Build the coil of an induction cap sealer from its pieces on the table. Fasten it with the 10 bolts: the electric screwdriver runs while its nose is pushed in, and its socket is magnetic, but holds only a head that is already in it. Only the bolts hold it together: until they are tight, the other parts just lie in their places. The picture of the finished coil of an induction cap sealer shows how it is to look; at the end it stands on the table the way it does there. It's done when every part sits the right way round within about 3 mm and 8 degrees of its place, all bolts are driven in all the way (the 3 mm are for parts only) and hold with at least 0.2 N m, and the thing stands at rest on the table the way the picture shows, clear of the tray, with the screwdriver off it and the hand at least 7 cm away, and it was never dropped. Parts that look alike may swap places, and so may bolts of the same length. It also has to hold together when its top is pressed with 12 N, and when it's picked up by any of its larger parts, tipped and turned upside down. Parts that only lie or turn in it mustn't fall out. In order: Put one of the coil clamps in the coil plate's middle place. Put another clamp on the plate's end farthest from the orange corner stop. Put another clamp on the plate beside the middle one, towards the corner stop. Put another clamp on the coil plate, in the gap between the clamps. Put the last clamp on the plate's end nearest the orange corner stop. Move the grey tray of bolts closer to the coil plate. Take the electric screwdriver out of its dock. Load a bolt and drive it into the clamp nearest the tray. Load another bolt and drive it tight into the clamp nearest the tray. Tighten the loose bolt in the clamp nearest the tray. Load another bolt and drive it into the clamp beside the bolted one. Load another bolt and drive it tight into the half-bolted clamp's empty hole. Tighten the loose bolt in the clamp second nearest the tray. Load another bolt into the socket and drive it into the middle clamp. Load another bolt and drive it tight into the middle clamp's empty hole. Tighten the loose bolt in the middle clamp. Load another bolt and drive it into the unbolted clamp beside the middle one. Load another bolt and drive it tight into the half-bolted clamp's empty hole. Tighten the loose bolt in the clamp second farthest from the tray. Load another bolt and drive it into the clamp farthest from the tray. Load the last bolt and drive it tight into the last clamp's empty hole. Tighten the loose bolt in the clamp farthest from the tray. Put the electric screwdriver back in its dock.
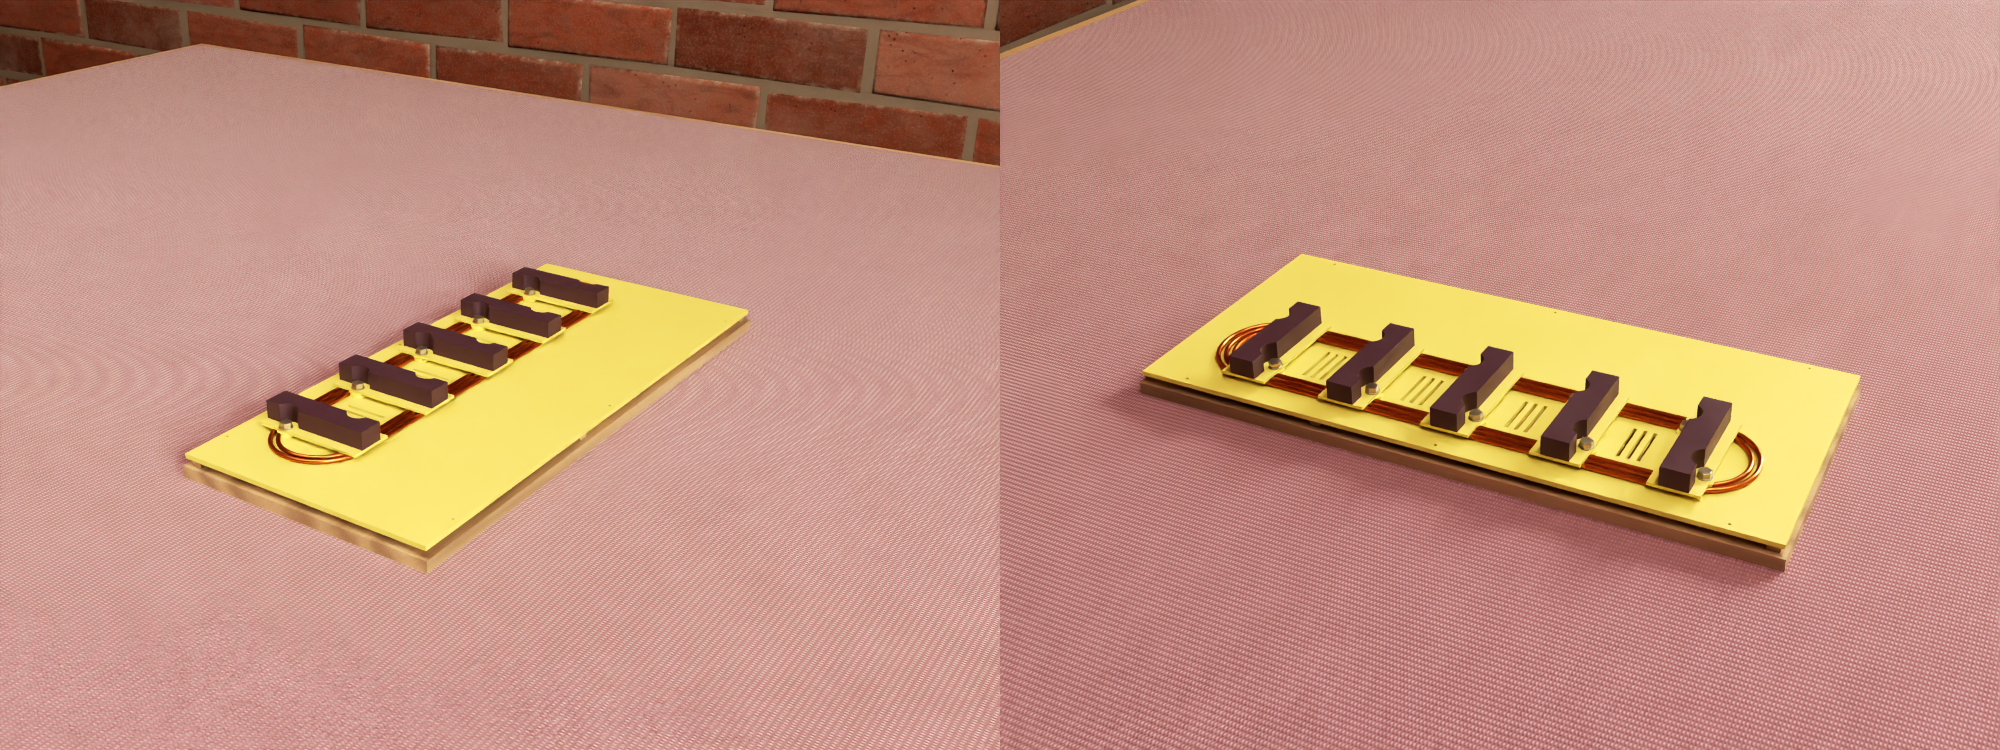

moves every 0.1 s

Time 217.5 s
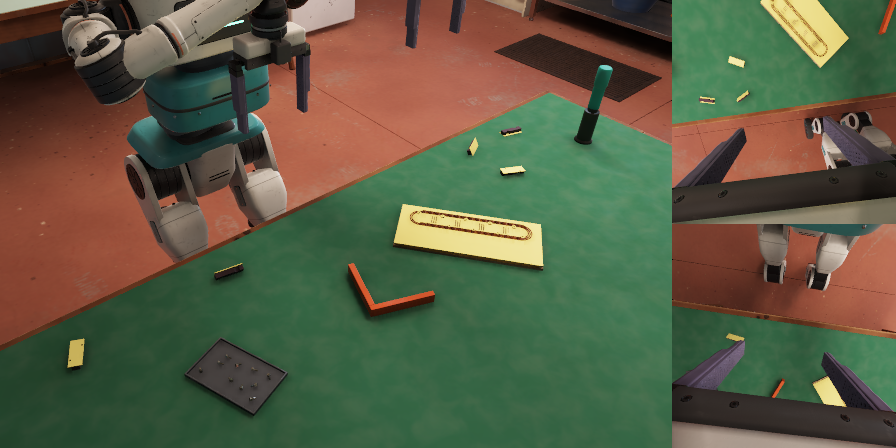C540 R475650510500600499577500564128e418607469 L559634572499600499423499436128e534573643

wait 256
R500499500 L500499500
R500493500 L500493500e500493500
R500484500e500484500 L500484500e500484500
R500477500e500477500 L500477500e500477500
R500476500e500475500 L500476500e500475500
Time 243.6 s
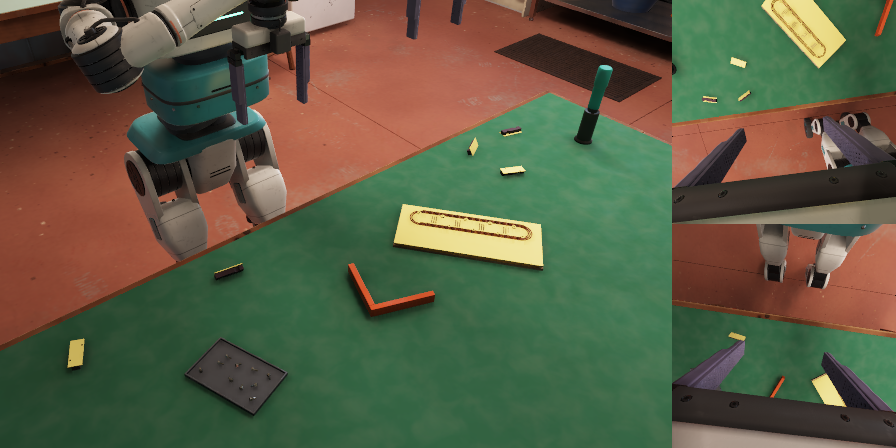C540 R475644510500600499577500564128e418601469 L559628572500600499423499436128e534567643

R500477500e500476500 L500477500e501476500
R500482500 L500482500e501481501
R500490500 L500491500
R500498500 L500498500
hold
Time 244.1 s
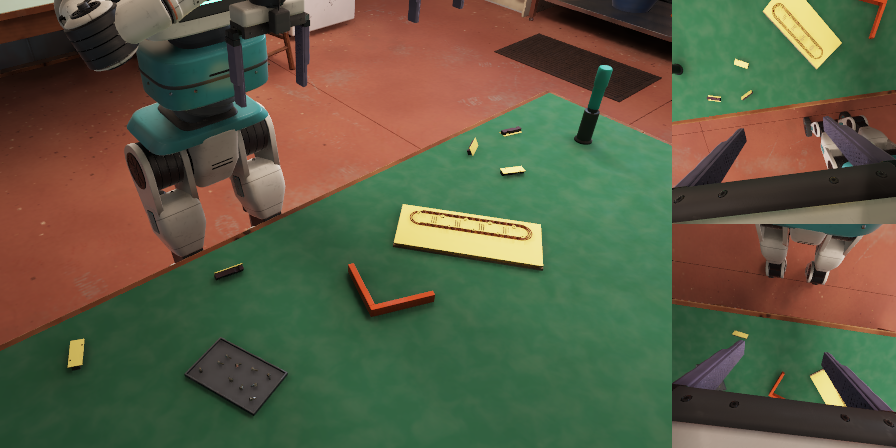C540 R475637510500600499577500564128e418593469 L559620572499600499423499436128e534560643

hold
hold
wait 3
L500500501 B500500502
R502500501500499500500 L500500503500499500500 B500500508
R505500504500498500500 L501500508500498500500 B500500517
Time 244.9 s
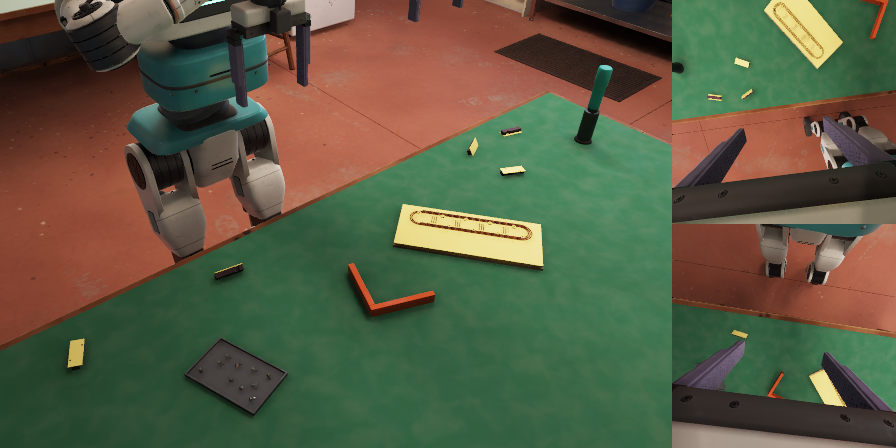C540 R476636510500600500576500565128e419593469 L559620574500600499424499435128e533560645

R508500506500497500500 L502500514500497500500 B500500526
R509500508500497500500 L501500518500497500500 B500500534
R509500508500497500500 L500500518500497500500 B501500541
R508499507500497500500 L500500516500497500500 B501500548
R508500507500496500500 L499500515500496500500 B500500554
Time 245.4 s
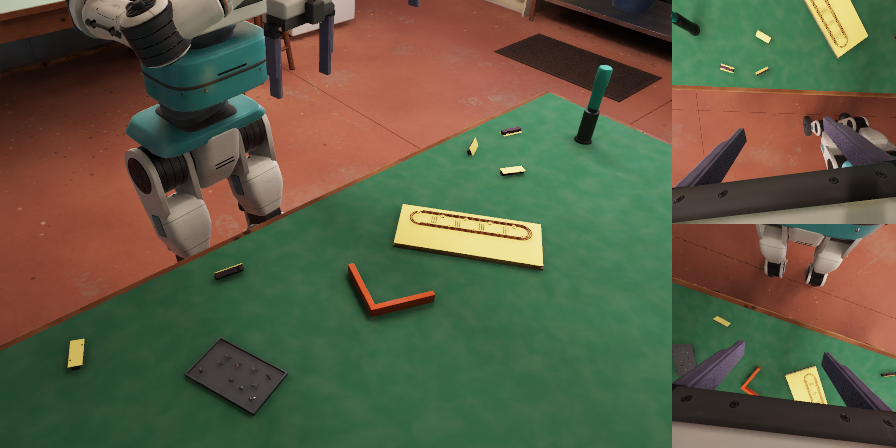C540 R491636523500600500562500579128e440593473 L559620601500600499438499421128e522565667

R507500508 L498500515 B500500560
R506500508499497499500 L497499515501497500500 B501500566
R505500507500497499500 L497500513501497500500 B501500571
R504500507500497500500 L497500511500497500500 B500500575
R503499506500498500500 L496500510 B500500578
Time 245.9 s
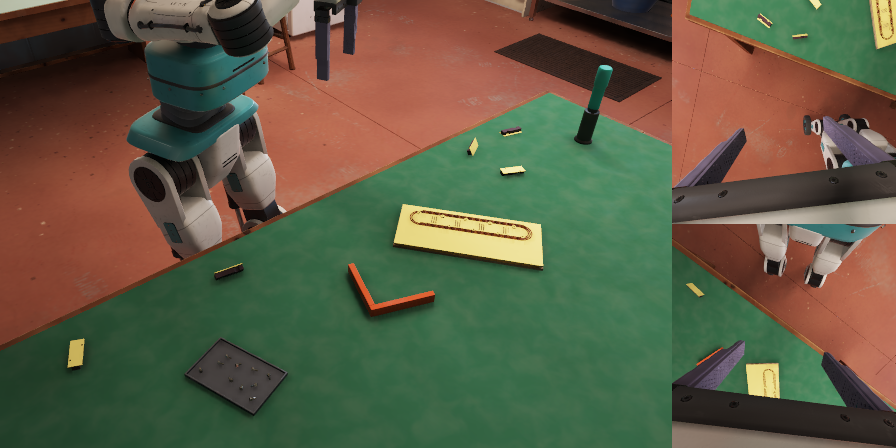C540 R507637546500600500534500594128e471592485 L548620642500600499466499406128e496570695

R502499505 L496500508501499500500 B501500580
R501500504500499500500 L497500505501499501500 B501500581
R501500502 L498499502 B501500581
L499499502500499500500 B500500581
B500500580
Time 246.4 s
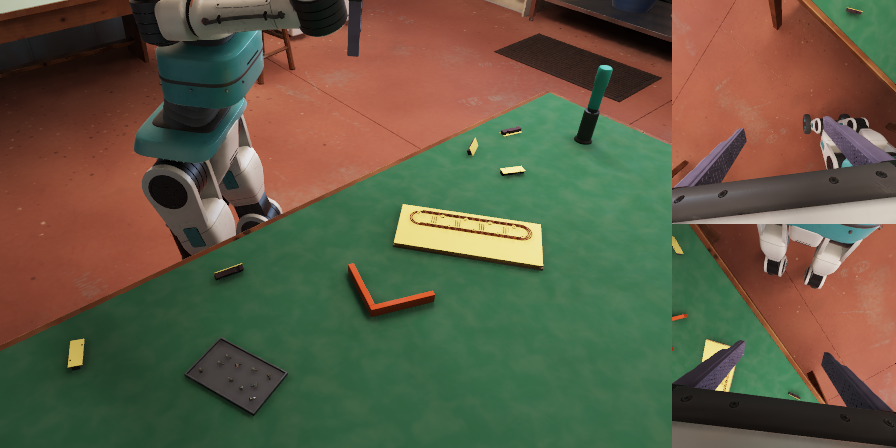C540 R516636576500600499502501600128e501592506 L524620680500600499498499400128e458572713

L500500499 B501500577
R500500498 L502500497501501500500 B501500574
R500501496501501500500 L505500496 B501500571
R500500495 L505500496500502500500 B500500566
R501500494500502500500 L507500495 B500500560
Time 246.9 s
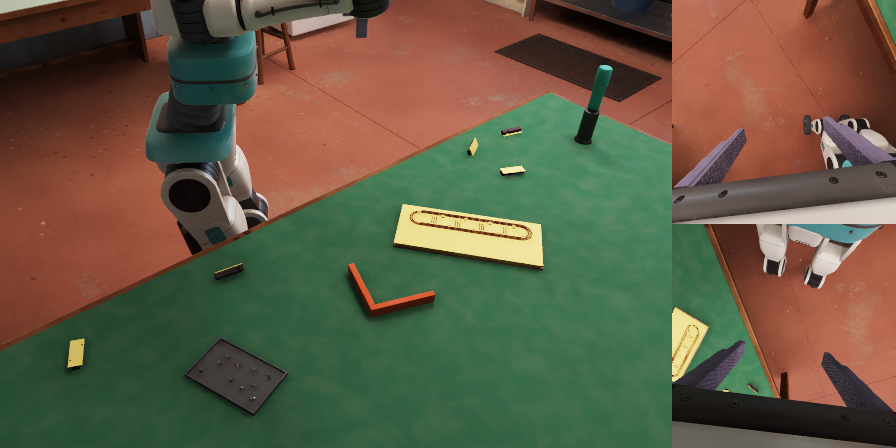C540 R515636600500600500475500597128e520592529 L496620703501600499524499403128e423571716

R501500493 L509500494500502500500 B501500554
R501500491500503500500 L511500493500503501500 B501500548
R502500491500503500500 L512499493500503501500 B500500541
R503500490500503500500 L512499494500503500500 B500500533
R503500490500503500500 L513500493500503499500 B500500525
